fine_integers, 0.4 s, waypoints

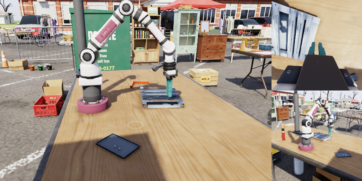R 410 -97 87, 5 1 -100, 5 -100 0, 12. Camera 49 -1078 455, 17 93 -32, 98 -18 0
40983,-9720,8689,-31354,-791,-820,1207

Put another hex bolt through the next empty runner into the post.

37332,-13312,8800,-30776,6978,-1042,1207
